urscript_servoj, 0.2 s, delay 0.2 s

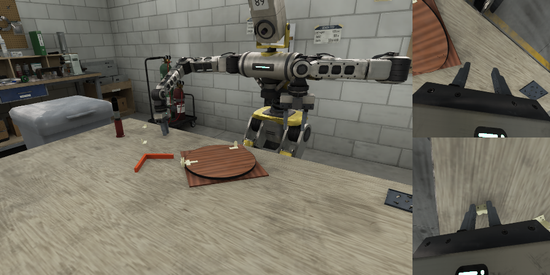R joints 89 69 -113 89 -83 66 77, 419 -402 15, -4 9 -99, 86 51 1, 24. L joints 102 76 -97 132 -84 92 -95, 320 279 171, 0 -1 -100, -49 87 -1, 49. Torso joints 357. Base. Camera 1143 661 481, -65 -67 -37, -71 71 -4
servoj([1.5521, 1.2020, -1.9761, 1.5522, -1.4568, 1.1593, 1.3354]) # right
rq_move(199) # right
servoj([1.7860, 1.3260, -1.6887, 2.2954, -1.4697, 1.6008, -1.6645]) # left
rq_move(142) # left
set_torso([0.357])
set_base([0.000, 0.000, 0.0000])

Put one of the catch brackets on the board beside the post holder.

servoj([1.5541, 1.2033, -1.9751, 1.5539, -1.4569, 1.1622, 1.3364]) # right
rq_move(222) # right
set_base([0.000, 0.000, -0.0001])
